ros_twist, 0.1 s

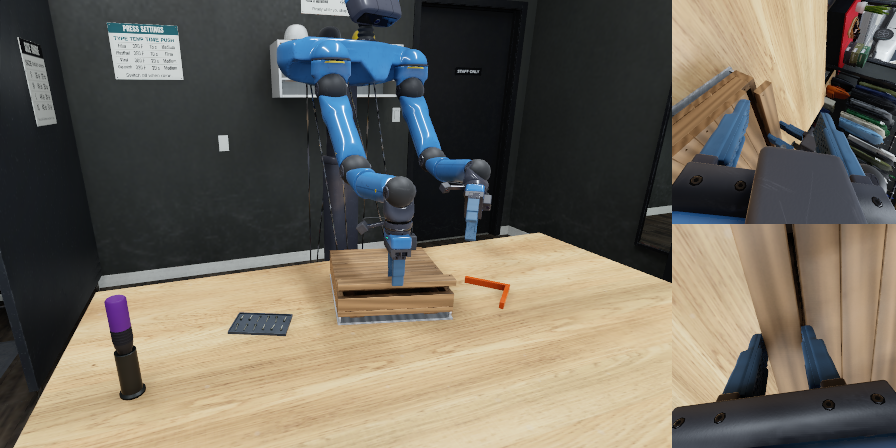R 619 -450 884, 0 0 -100, -81 58 0, 37. L 681 -219 983, 41 -72 -56, 27 -49 83, 70. Base. Camera 1236 -1161 1317, -73 61 -30, 64 77 -1

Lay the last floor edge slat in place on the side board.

right_twist: {linear: {x: 0.010, y: 0.000, z: -0.060}, angular: {x: 0.00, y: 0.00, z: 0.00}}
right_gripper: {position: 0.027}
left_twist: {linear: {x: 0.000, y: 0.000, z: 0.000}, angular: {x: 0.00, y: 0.00, z: 0.00}}
left_gripper: {position: 0.070}
cmd_vel: {linear: {x: 0.000, y: 0.000}, angular: {z: 0.00}}
